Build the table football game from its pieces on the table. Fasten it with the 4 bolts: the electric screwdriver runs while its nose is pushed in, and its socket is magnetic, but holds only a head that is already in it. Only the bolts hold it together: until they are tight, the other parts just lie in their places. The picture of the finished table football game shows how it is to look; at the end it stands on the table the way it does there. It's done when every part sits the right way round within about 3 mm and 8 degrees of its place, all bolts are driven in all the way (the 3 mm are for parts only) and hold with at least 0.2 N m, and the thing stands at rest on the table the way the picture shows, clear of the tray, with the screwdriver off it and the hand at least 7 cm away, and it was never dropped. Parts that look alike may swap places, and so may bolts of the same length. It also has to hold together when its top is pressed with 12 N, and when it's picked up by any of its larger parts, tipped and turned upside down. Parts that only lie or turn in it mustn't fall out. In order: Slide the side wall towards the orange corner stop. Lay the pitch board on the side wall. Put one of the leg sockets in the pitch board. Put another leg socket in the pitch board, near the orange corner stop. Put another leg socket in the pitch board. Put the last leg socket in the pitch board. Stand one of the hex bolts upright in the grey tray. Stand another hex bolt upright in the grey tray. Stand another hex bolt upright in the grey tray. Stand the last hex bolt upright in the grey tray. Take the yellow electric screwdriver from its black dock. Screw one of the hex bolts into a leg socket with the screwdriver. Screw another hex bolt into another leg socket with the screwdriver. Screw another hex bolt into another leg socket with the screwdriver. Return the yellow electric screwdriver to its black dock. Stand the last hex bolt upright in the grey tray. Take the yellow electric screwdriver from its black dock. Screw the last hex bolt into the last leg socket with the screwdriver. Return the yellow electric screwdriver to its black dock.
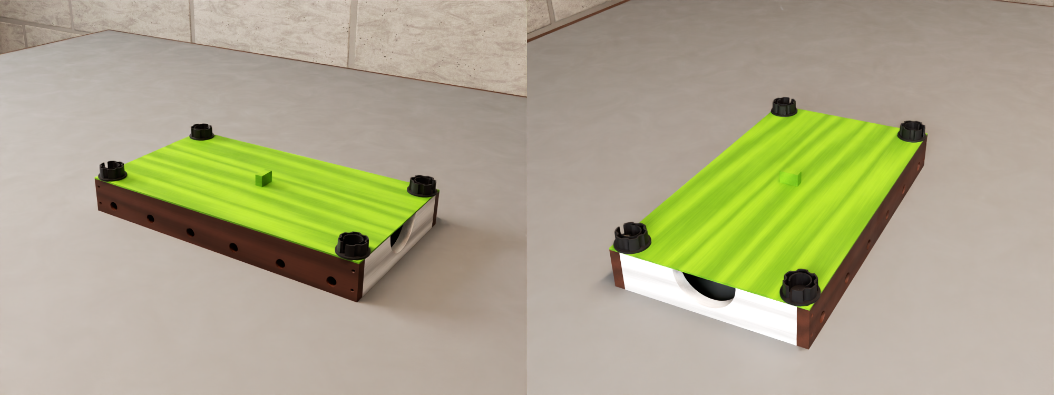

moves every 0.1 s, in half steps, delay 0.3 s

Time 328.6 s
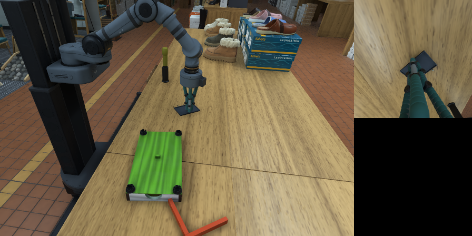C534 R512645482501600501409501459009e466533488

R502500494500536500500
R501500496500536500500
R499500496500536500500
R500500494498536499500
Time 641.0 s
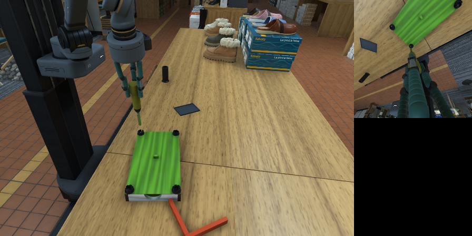C534 R459587417501598521500521402034e421500443

R531490596496500501500
R535490603496500501500
R535490601
R538490600497500501500
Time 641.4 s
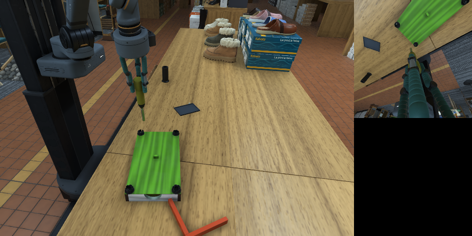C534 R463587427501598519499519402034e421496451

R538488600
R538488600498500499500
R535492601496500499500
R530496604
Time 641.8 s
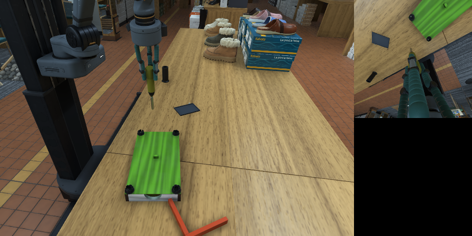C534 R471585449501599516499516401034e423493466

R525494606498498499500
R520492605496498499500
R513490605496500501500
R509490605
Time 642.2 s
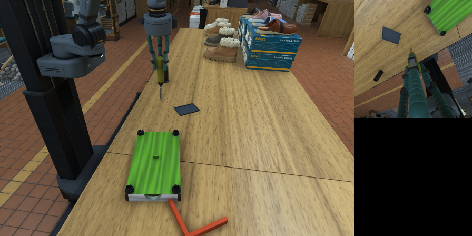C534 R478584471501599513499513401034e425491479

R502492607498500499500
R497492604
R492488605498500499500
R490488606496500501500
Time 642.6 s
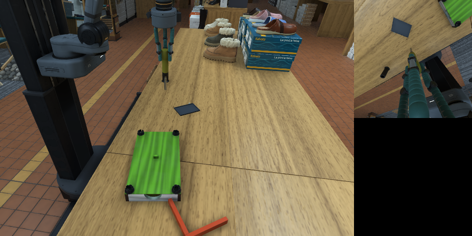C534 R482582494501599510499510401034e426490491

R485490608
R480492611498498499500
R475494605498498499500
R476494604496500501500
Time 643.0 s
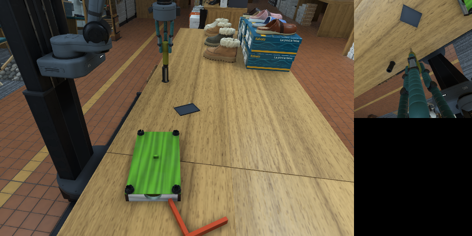C534 R481580516501600507499507400034e424489503

R486492605496500501500
R496490606
R502492607498500499500
R503492606496500499500
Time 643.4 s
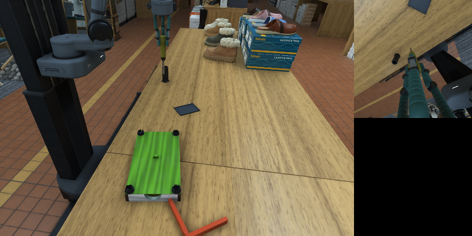C534 R476579540501600504500504400034e423489515

R505492598
R507492586498500499500
R503492558
R501494532501500498500
